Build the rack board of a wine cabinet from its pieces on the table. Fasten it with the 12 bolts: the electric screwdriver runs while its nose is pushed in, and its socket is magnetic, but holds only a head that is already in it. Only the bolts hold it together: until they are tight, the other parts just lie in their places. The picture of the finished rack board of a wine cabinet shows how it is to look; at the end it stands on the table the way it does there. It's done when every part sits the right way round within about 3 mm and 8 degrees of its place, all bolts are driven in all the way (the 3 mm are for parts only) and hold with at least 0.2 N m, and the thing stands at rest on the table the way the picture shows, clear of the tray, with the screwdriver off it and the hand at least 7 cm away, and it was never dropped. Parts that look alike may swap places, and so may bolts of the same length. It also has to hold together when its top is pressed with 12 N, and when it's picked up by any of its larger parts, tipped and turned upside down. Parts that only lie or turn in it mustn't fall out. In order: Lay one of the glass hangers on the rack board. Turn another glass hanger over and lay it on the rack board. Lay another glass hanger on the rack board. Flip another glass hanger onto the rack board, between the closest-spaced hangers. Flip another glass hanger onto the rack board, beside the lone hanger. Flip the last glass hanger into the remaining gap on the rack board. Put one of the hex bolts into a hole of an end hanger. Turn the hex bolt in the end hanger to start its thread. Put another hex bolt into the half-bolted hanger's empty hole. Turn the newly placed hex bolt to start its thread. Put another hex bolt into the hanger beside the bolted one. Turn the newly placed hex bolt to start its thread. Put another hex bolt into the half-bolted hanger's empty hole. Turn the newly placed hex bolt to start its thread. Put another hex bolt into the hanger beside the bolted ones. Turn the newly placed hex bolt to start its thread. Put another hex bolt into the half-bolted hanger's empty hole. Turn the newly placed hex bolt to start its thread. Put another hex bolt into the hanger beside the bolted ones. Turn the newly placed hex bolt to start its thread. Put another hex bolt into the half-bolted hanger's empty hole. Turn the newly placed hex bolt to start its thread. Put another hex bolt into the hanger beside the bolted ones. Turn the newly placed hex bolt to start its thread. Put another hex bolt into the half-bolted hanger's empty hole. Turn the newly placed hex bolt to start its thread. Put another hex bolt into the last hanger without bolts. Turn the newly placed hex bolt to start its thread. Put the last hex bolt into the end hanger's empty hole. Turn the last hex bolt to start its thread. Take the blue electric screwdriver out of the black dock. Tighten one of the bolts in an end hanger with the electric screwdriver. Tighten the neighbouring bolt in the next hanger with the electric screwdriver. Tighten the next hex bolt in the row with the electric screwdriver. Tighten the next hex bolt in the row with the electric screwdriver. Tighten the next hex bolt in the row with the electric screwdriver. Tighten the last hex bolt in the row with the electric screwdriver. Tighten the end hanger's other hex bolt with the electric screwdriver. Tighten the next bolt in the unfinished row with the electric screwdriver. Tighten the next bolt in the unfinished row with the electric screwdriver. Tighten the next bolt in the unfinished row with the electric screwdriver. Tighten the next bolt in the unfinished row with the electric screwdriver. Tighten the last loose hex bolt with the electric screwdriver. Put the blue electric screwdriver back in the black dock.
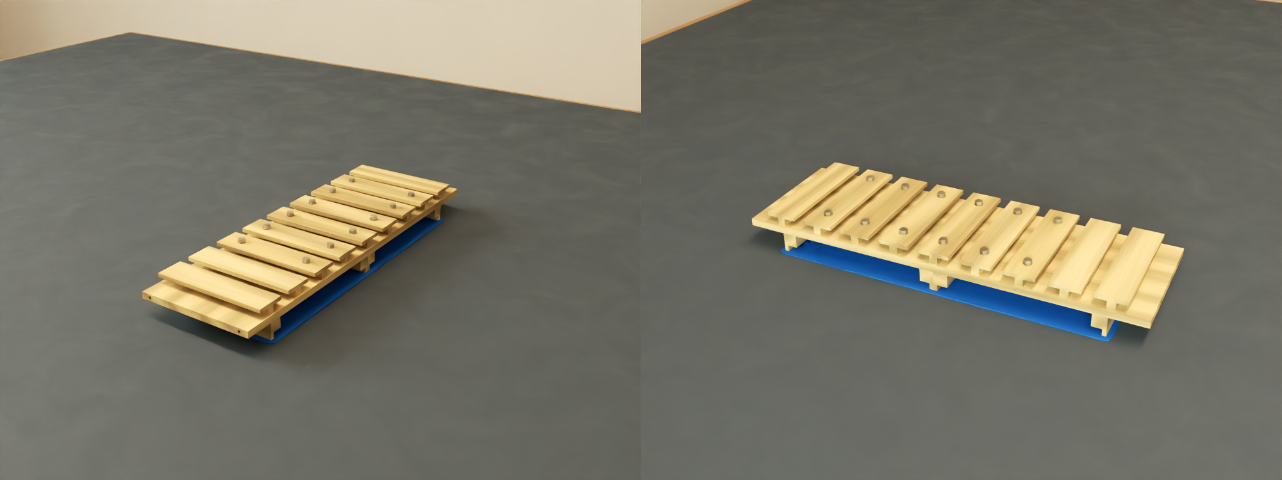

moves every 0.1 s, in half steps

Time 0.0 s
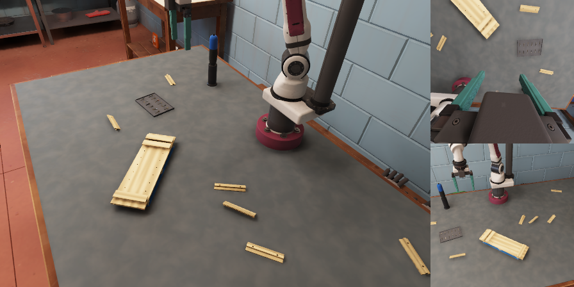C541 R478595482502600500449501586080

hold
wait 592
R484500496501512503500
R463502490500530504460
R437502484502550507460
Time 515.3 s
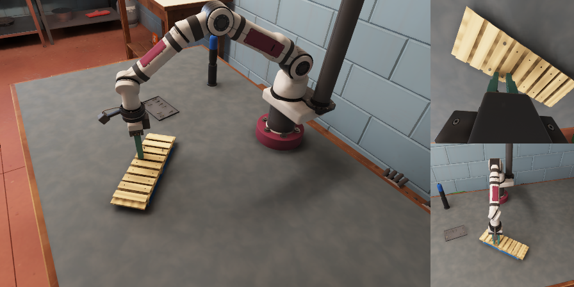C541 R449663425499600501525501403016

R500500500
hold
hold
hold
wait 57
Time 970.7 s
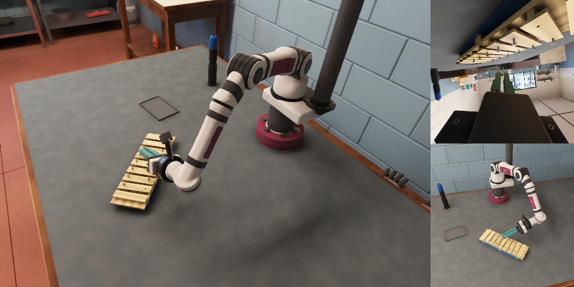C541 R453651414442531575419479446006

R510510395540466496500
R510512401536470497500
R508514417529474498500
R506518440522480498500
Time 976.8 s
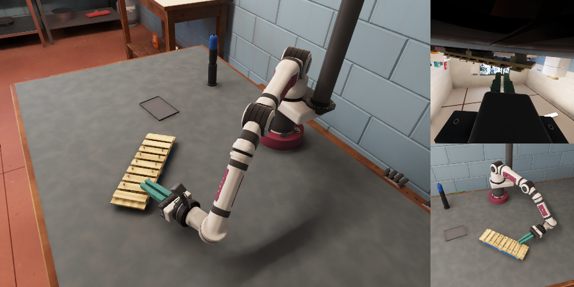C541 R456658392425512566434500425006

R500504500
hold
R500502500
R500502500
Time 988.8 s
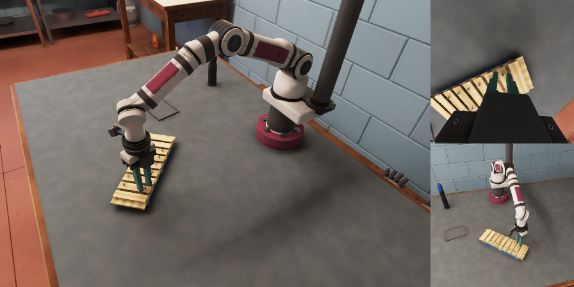C541 R457662391500600502434501425018

hold
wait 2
R500502500
R501504498
R500506500500512500500
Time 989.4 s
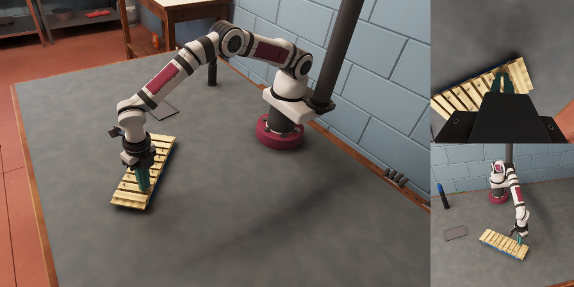C541 R457662390500600502434501425006

R500506500500536500500
R500506500500562500500
R501506498500586500500
R501506498500600500500
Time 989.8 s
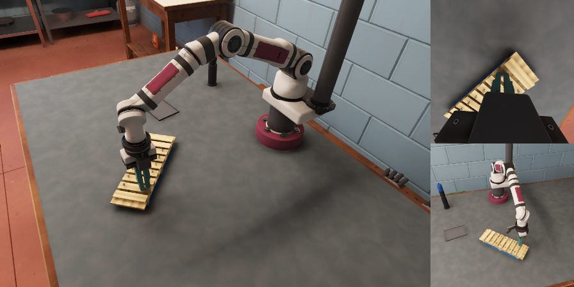C541 R457662391500600502410501456006

R501506498500606500500
R501504498500606500500
R501506498500608500500
R501506498498608499500
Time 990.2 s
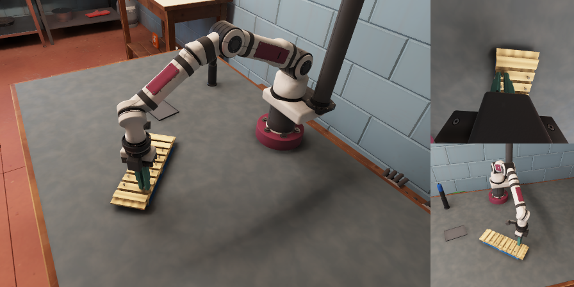C541 R457662391501600502404500529006

R499506497498608499500
R499506497498608499500
R501506498499608502500
R501506498499606502500
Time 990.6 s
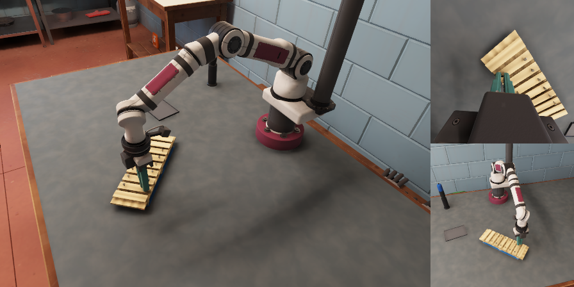C541 R457663391501600501451500587006

R501506498498606499500
R501506498498608499500
R501506498500608500500
R501506498500606500500
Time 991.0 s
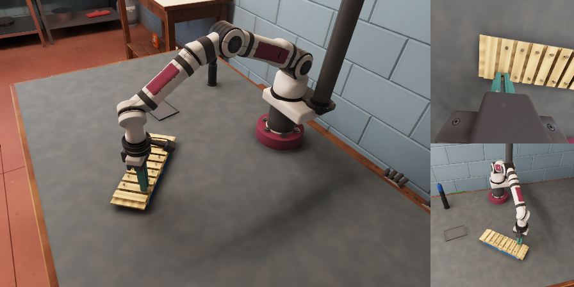C541 R457663391501600500524500597006

R501506498498606499500
R501506498497600501500
R503506499500584500500
R503506499500560500514
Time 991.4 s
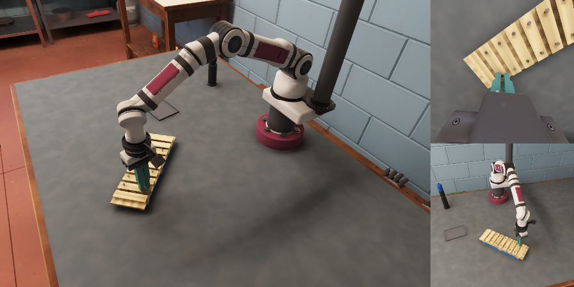C541 R457663391500600499579501561006

R503504499498532499510
R503504499498500499500
R500500500500468500500
R498500499500440500500
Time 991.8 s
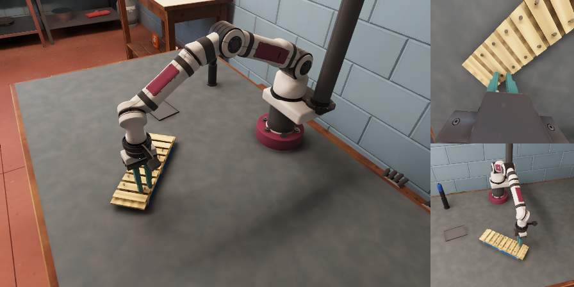C541 R458663391500600499582501557016

R498500499500418500500
R500500500500404500500
R500500500500398500500
R500500500500398500500
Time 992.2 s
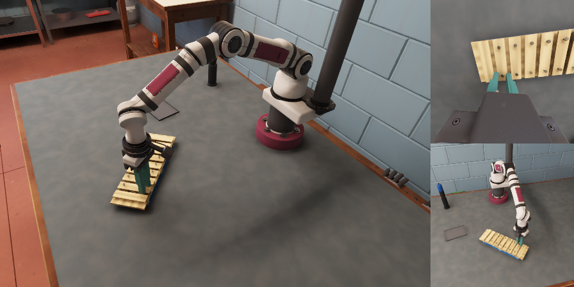C541 R457663391501600499531501595016

R500500500500400500500
R500500500500398500500
R500500500500398500500
R502500501500406500500
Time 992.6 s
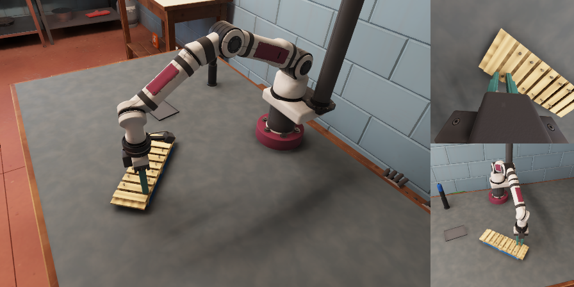C541 R457663391501600499461501592016

R502500501500422500500
R500498500500444500500
R498496499502472501500
R498496499502492501484
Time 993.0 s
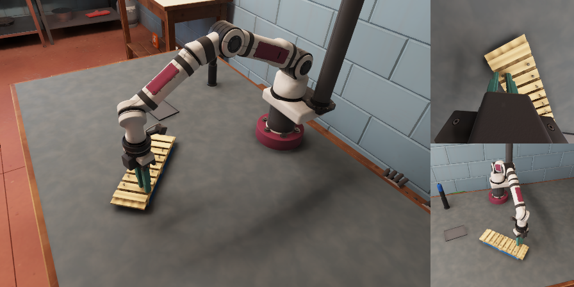C541 R457663391501600500427501568016

R500498500500500500500
hold
hold
R500502500
R500504500
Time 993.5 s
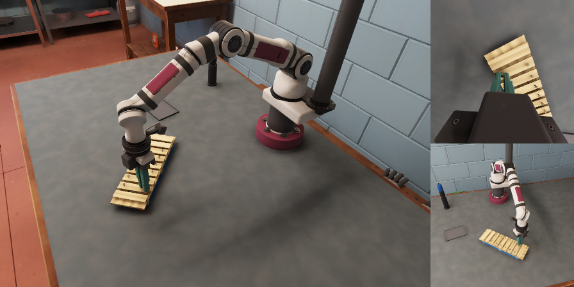C541 R457662391501600500427501568006

R500504500500512500500
R500504500500536500500
R500504500500562500500
R502504501500586500500
